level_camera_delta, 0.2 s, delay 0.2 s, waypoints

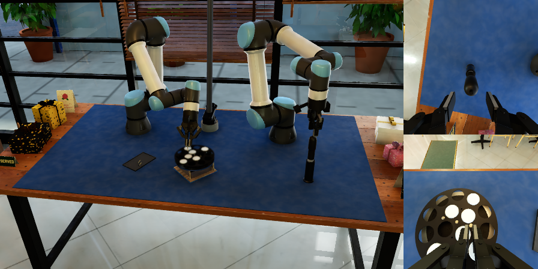R -104 966 1649, -11 83 -55, -98 0 20, 6. L 448 831 1493, -1 100 1, -7 -1 100, 55. Camera 1867, -2 49 87, 100 4 0

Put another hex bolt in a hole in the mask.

R501510499499500500494 L499499500501500500500
